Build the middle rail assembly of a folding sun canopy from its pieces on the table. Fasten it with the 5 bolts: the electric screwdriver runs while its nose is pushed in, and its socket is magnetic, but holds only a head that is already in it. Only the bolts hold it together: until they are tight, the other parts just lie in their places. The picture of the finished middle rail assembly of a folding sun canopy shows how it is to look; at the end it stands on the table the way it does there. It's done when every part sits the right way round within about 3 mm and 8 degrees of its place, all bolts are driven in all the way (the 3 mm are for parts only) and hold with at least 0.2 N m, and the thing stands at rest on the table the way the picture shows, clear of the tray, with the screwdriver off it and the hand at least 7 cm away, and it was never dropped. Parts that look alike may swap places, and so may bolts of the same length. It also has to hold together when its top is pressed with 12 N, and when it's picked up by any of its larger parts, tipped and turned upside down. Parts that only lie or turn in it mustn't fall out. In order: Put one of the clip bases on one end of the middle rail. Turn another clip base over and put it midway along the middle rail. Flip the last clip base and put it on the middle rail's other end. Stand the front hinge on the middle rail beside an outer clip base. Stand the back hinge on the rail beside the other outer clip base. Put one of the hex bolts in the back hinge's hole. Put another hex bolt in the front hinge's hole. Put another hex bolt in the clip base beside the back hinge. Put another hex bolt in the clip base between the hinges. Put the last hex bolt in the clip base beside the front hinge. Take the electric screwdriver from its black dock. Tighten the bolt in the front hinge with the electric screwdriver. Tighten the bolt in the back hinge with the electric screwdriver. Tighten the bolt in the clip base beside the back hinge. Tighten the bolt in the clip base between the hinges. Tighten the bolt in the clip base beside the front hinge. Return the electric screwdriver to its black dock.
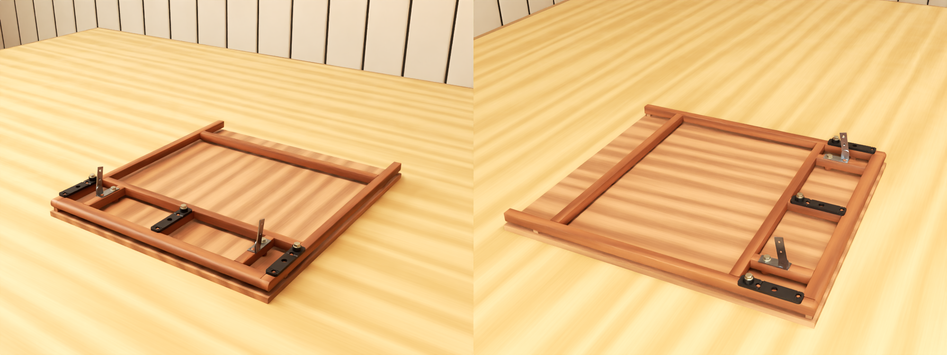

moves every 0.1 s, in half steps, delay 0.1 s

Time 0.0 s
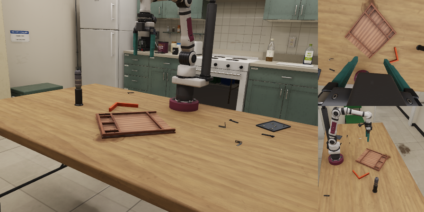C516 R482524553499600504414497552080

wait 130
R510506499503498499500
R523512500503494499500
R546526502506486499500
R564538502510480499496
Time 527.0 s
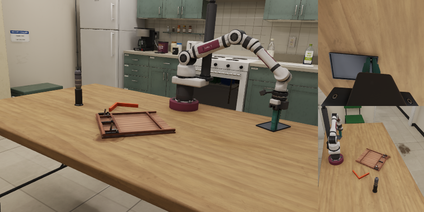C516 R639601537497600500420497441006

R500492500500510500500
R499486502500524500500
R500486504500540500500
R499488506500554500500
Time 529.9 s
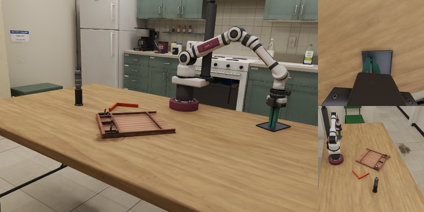C516 R638600543501600502452498588006

R501506498500500500514
R498502499500500500508
hold
hold
R500502500
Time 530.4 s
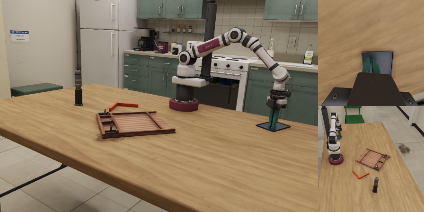C516 R638601543500600502452498588006

hold
hold
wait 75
R500500500
R500496500502498497500
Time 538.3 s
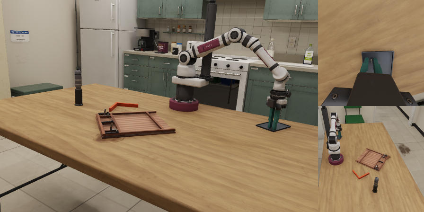C516 R638601543500600502452498588014

R501488498507498493500
R502480497518496483500
R501478494528494470504
R502484497535494458500
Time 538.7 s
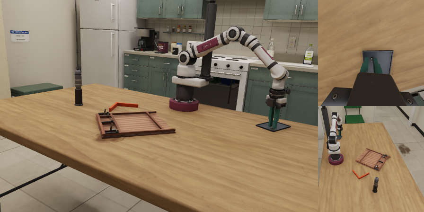C516 R638598542510599511449495586014

R502488497538494450500
R502490497538494446500
R501492498536494442500
R499494502533496438500
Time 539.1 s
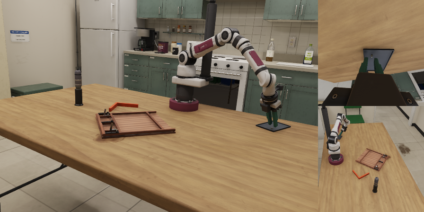C516 R637596542542583538443492581018

R498496503529498441500
R498502503523500451503
R497508505516502463500
R498510503510502480500
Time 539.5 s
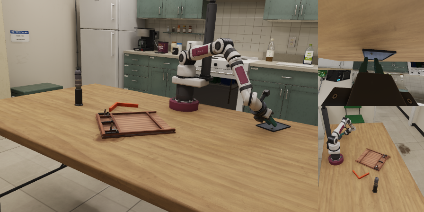C516 R637597542568552552440500580018

R499510502505500491495
R499506502
hold
hold
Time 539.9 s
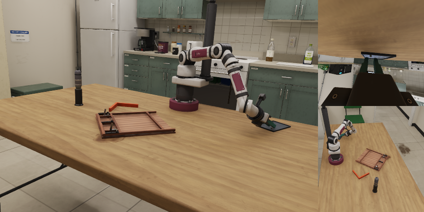C516 R636599543571545553440501580016

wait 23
R501502498
R501504498
R501506498
R501506498
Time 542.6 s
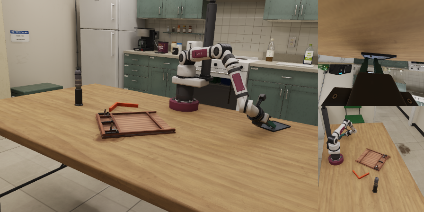C516 R637599542571546553440501580016

R501506498
R500506500
R500506500
R500506500500498500494
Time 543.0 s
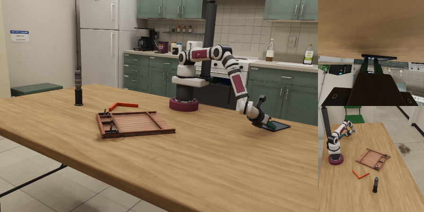C516 R637601542571546553440501580016

hold
hold
hold
R500504500499502502490
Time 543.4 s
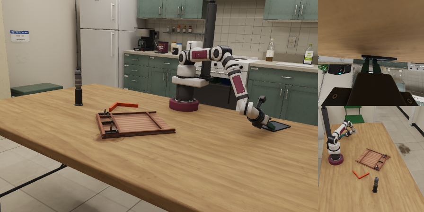C516 R637601542571545554439501579010

hold
hold
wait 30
R497498501
R491490499501500503500
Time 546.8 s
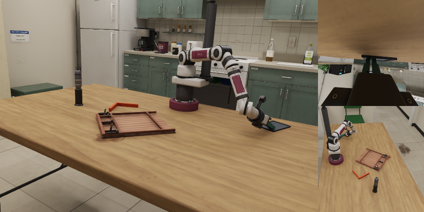C516 R637601542571545553440501580006

R475474499505504508500
R453460500509508512500
R432456500513510517500
R416456500515512521500
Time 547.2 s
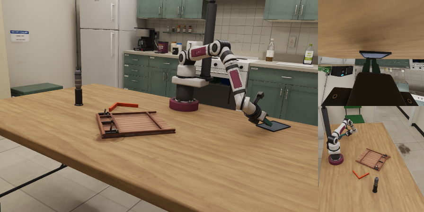C516 R631596542571548552443496582006

R406460501516514524500
R402466503516514524500
R399470504514514523500
R398474506513516524500
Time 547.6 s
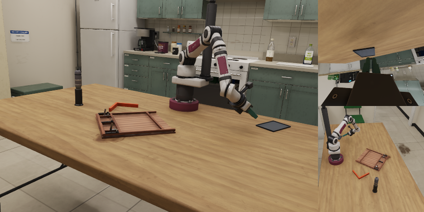C516 R612587542569554549455479587006

R398478506512516526500
R396482505510516525500
R396488505510516525500
R394494505510518525500
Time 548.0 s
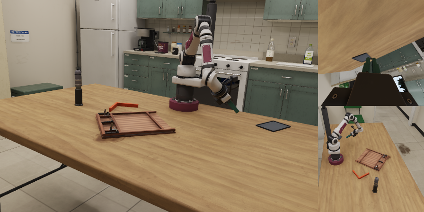C516 R590582544565562544472466590006

R392498504510518525500
R392502504508518526500
R394504505508518526500
R394504508509520527500
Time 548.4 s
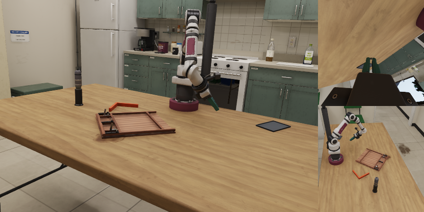C516 R567580545560570539492457590006

R394504508509520527500
R394504508508520526500
R392502509508520526500
R390500510508520526500
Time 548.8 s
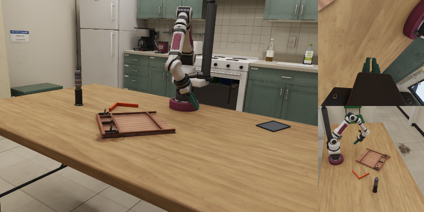C516 R545581547553578534514452587006

R392498511507520528500
R394496512507520528500
R392496511507520528500
R390496510506520529500
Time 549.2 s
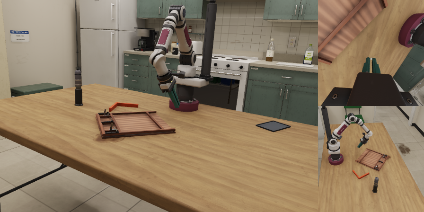C516 R523580549543585530536453580006

R389494512506522529500
R390494515506522529500
R392496516506520529500
R393500514503520530500
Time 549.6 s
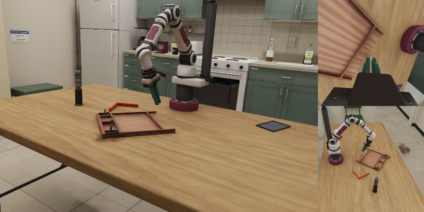C516 R500578552531591527557459571006

R394504512503522530500
R393506514505522531500
R393510514505522531500
R393516514503524530500
